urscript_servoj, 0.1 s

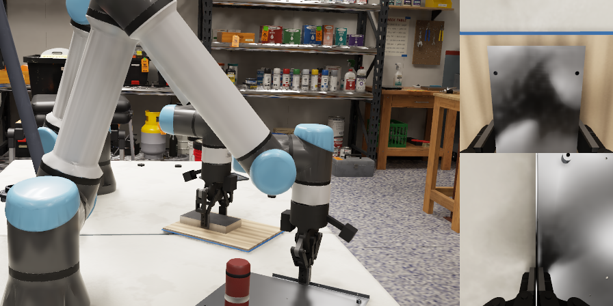R joints -4 18 122 140 90 31, 548 -320 27, 0 0 -100, -57 -82 0, 1. L joints 34 20 119 138 89 -6, 402 27 30, -1 0 -100, 64 77 -1, 75. Camera 232 -1391 485, 14 97 -19, 99 -13 4
servoj([-0.0692, 0.3076, 2.1351, 2.4387, 1.5728, 0.5372]) # right
rq_move(252) # right
servoj([0.5883, 0.3436, 2.0687, 2.4038, 1.5590, -0.1007]) # left
rq_move(32) # left

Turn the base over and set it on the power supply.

servoj([-0.0692, 0.3082, 2.1351, 2.4388, 1.5739, 0.5347]) # right
rq_move(255) # right
servoj([0.5900, 0.3181, 2.0625, 2.3827, 1.5653, -0.1426]) # left
rq_move(90) # left
